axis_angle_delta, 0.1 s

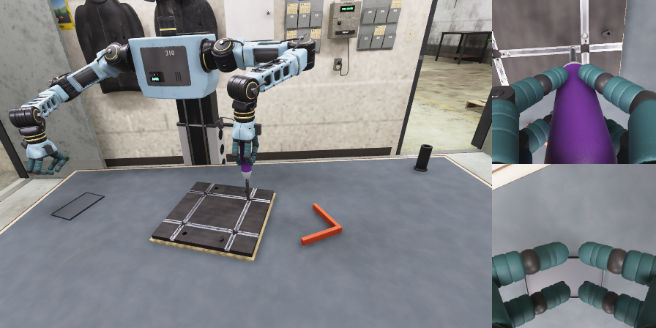R 445 -350 107, 0 0 -100, -100 8 0, 6, tips 19 -11 109, 19 11 109, -19 11 109, -19 -11 109. L 360 379 187, -3 -2 -100, -100 8 3, 7, tips 21 11 129, 19 -13 130, -19 -7 128, -19 10 129. Base. Camera 1051 589 548, -85 -26 -46, -27 96 -5

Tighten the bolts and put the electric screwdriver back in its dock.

right position: -0.1 -0.1 0.0; rotation: 0.96 -0.27 -0.02 0.1; gripper: 0.6; thumb: 0.0 0.0 0.0; index: 0.0 0.0 0.0; middle: 0.0 0.0 0.0; ring: 0.0 0.0 0.0
left position: -0.2 0.0 2.0; rotation: 0.12 0.93 -0.36 0.1; gripper: 0.0; thumb: -0.2 -1.2 -0.5; index: 0.0 2.1 -1.1; middle: 0.0 1.6 -0.8; ring: 0.0 -1.8 -1.0
base: 0.0 0.0 0.0
